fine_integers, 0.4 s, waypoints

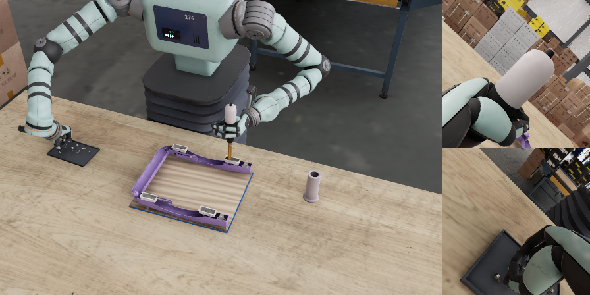R 439 -293 14, 0 -5 -100, -100 5 0, 0, tips 15 33 90, 16 44 91, 6 37 53. L 351 221 183, 50 -86 2, -86 -50 4, 0, tips 13 -31 102, 17 -36 103, 4 -35 101. Base. Camera 1477 688 1132, -71 -28 -64, -37 93 1
43923,-29318,1353,21401,-22475,601,0,1490,3322,9016,1592,4353,9137,567,3742,5302,35094,22071,18347,15786,-8702,15687,0,1266,-3103,10183,1721,-3645,10303,354,-3540,10082,0,0,0

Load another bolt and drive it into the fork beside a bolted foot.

43886,-29267,1673,21397,-22473,602,0,1630,4340,8443,1886,3208,8293,562,3744,5341,35112,22100,18251,15751,-8672,15714,0,1701,-4800,9586,1454,-1519,8908,375,-3521,10087,1,-3,0
